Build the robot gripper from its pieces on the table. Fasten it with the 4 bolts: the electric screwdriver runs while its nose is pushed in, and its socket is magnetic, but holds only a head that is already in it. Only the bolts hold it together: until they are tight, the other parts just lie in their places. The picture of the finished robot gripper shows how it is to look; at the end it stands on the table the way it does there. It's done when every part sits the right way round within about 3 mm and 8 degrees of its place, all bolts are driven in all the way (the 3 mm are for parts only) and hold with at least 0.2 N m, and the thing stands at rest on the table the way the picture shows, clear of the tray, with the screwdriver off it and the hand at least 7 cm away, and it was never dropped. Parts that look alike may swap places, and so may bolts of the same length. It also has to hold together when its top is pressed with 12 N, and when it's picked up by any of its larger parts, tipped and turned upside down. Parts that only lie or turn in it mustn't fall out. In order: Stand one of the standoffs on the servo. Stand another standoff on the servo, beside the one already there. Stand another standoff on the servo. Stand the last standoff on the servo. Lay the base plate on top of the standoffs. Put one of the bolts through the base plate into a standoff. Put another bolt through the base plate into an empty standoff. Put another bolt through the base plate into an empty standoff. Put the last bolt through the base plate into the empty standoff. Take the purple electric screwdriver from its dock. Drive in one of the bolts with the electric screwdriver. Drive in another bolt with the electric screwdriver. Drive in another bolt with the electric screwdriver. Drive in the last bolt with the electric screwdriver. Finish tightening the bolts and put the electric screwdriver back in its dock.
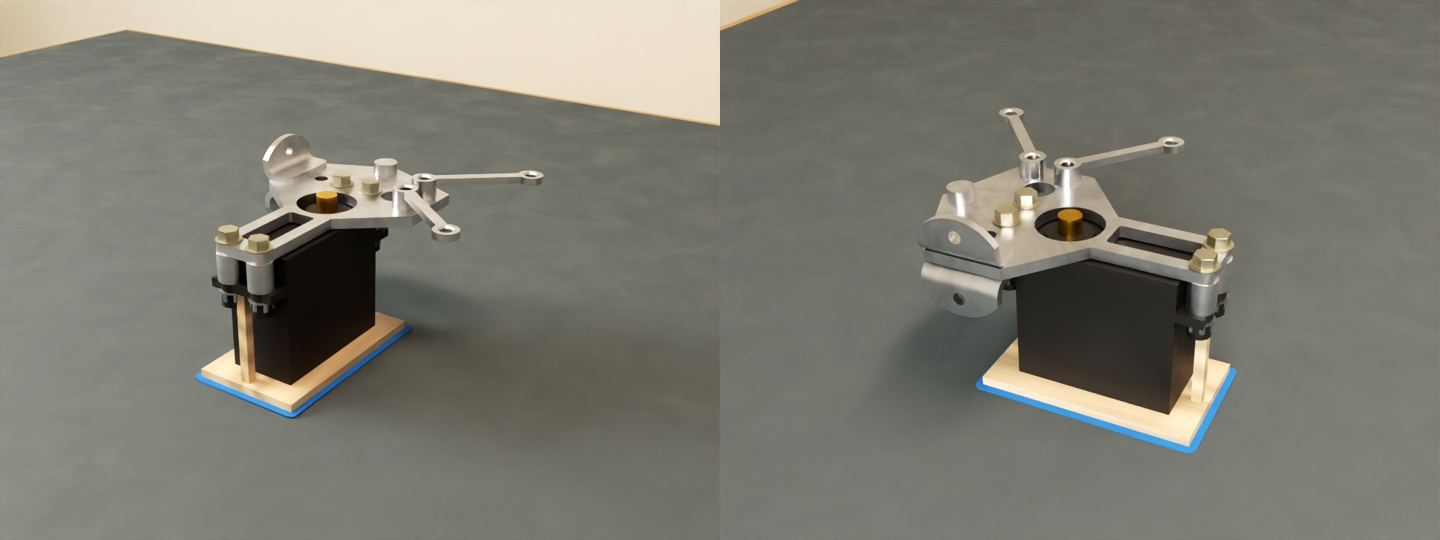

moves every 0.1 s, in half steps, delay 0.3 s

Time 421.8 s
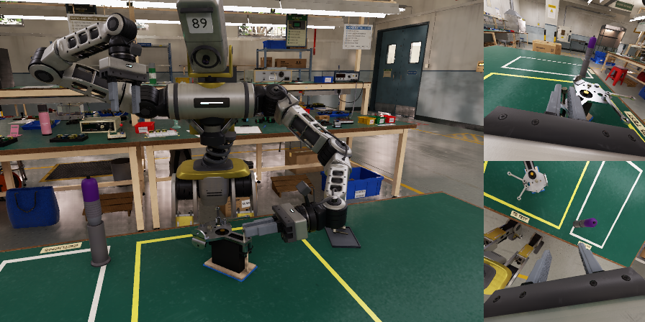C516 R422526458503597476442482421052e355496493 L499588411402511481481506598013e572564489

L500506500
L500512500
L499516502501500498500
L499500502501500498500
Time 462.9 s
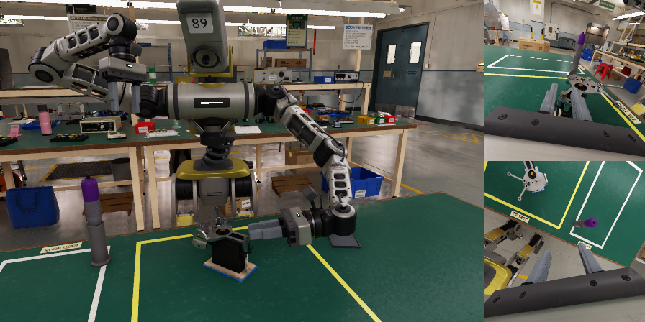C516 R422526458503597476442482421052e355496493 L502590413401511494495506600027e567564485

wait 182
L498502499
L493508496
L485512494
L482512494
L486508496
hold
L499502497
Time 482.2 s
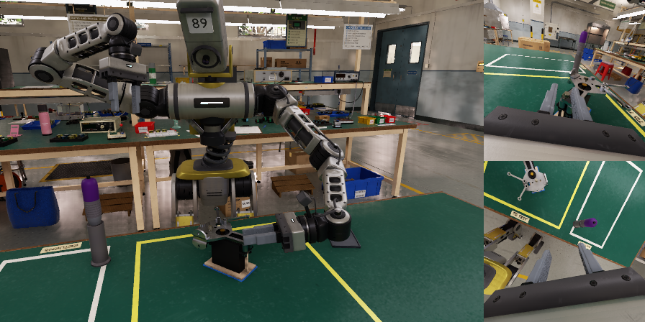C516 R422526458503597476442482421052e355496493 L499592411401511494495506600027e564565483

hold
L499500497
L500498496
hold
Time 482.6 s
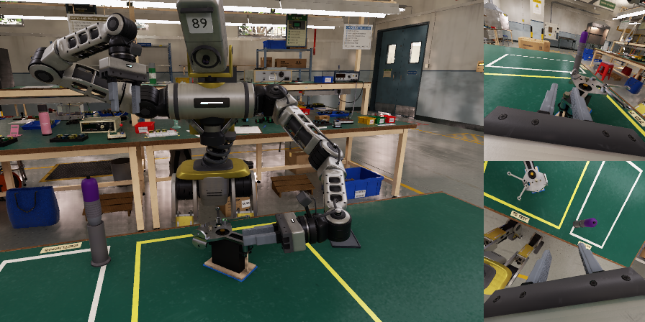C516 R422526458503597476442482421052e355496493 L499592411401511494495506600027e563565482

hold
hold
hold
hold
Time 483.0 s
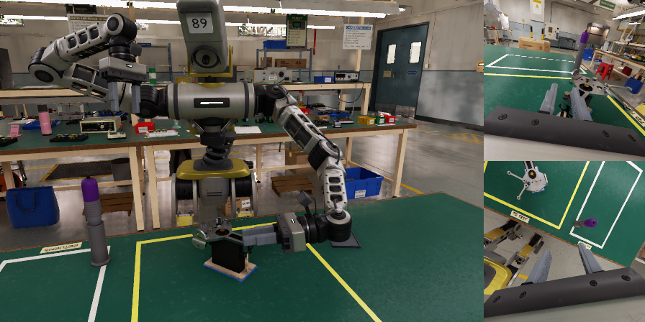C516 R422526458503597476442482421052e355496493 L499592410401511494495506600027e562564482

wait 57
L501500503
hold
L504498505
L508494502
L513490501
L516488500
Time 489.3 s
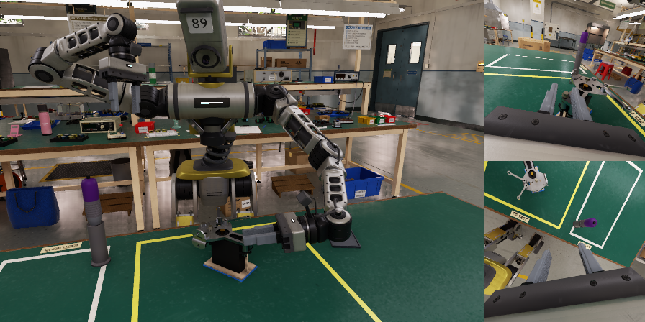C516 R422526458503597476442482421052e355496493 L499592411401511494495506600027e563564482

L516490500
L514492499
L507494500
hold
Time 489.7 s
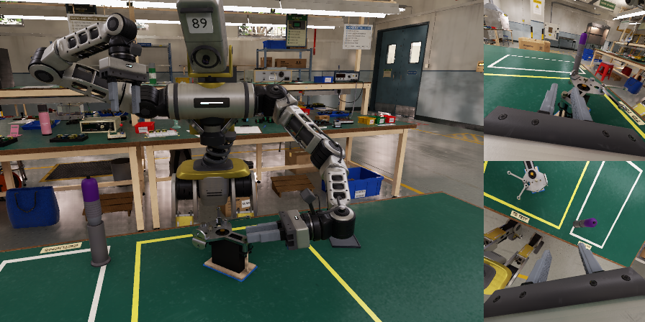C516 R422526458503597476442482421052e355496493 L501590411401511494495506600027e565564483

hold
hold
hold
hold
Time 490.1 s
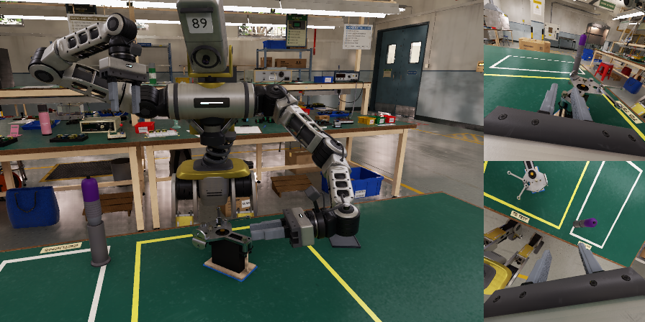C516 R422526458503597476442482421052e355496493 L503589411401511494495506600027e566563483

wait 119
L504492500
L513478501
L523468504511500497500
L531466511528498491500
L540466519545494487500
L548468526555492486500e556452523
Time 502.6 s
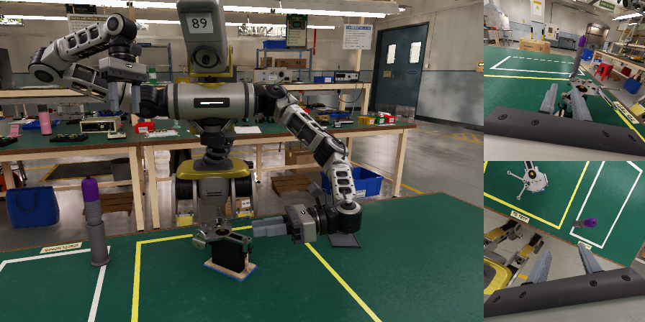C516 R422526458503597476442482421052e355496493 L505586411401511494495505600027e567562483

L551472532558490483503
L551480535560488484500
L552484538560486484495
L551488539560484482500
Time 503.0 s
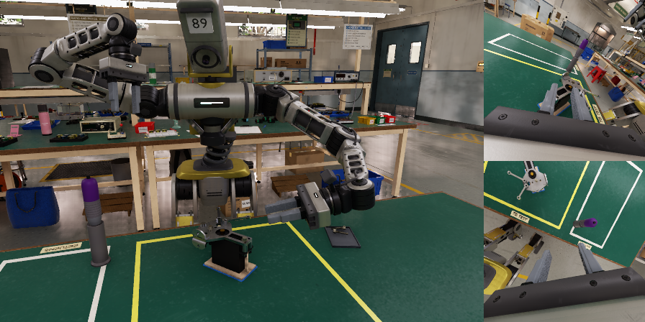C516 R422526458503597476442482421052e355496493 L514579416403522496489472595027e577554487

L553492540560482482494
L553496540560480482504
L553500540557478482490
L552506542555476481500
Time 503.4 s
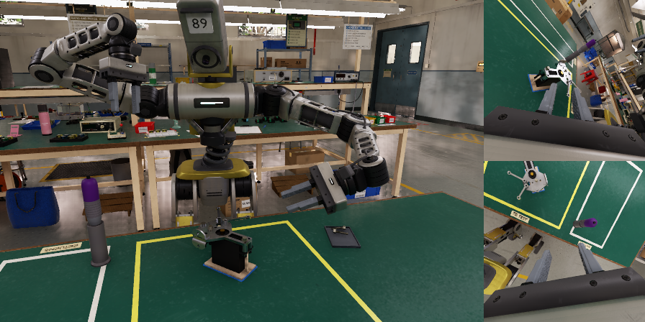C516 R422526458503597476442482421052e355496493 L525576424407536498473437573030e587545494

L553508545555472481500
L552508547554472479500
L550508545553470480500
L546512543552468479500
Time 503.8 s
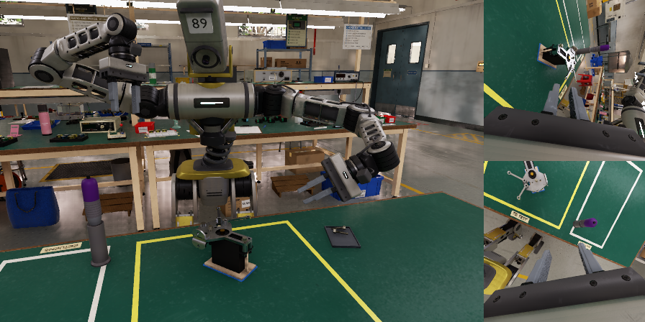C516 R422526458503597476442482421052e355496493 L536576433413549500454418535020e593538502

L544516544552466479500
L544516544549464480500
L547518542547462479500
L548520540545460478500
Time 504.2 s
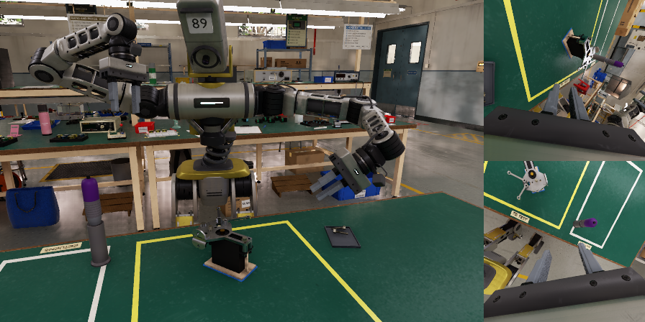C516 R422526458503597476442482421052e356496493 L547579443421562502439422490020e598533511

L547526539545460478500
L547528539543458479500
L545530538541456478503
L545532534539454477500
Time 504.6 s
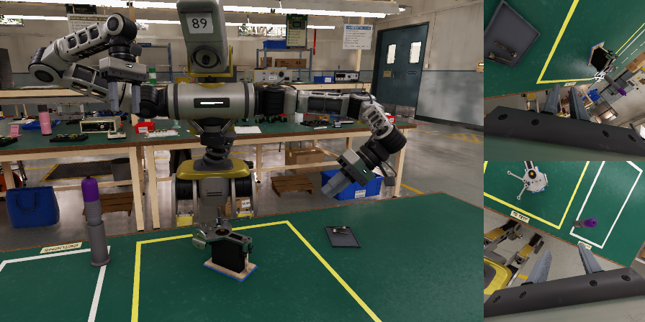C516 R422526458503597476442482421052e356496493 L557583452431572503437443447020e600530520

L544538533539454477500
L541546533536452477496
L534550529531456479500
L523550520526462480500
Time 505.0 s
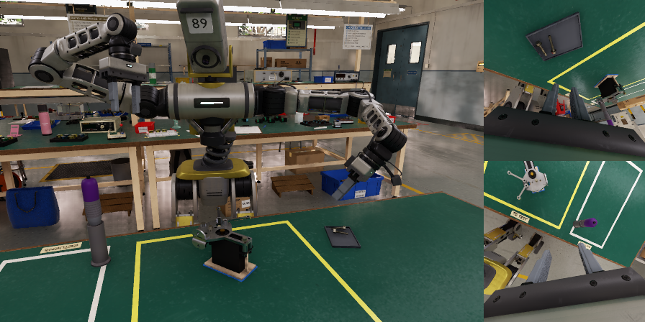C516 R422526458503597476442482421052e356496493 L567590460442581506454473416023e601529526

L512548512517474487500
L502542504509488493500
L500530500501496498500
hold
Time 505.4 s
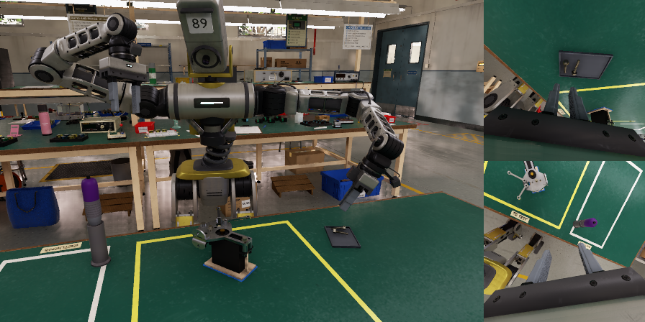C516 R422526458503597476442482421052e355496493 L573600465453588508480498402019e602529529

L500502500
hold
hold
hold
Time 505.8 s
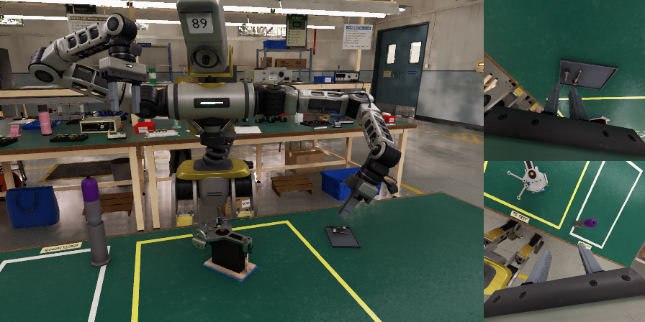C516 R422526458503597476442482421052e356496493 L573605465454588508483500401019e602530528

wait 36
L502506501
L502516501501496498500
L502528501501492498500
L502534501500492500500e499500490
L500534500
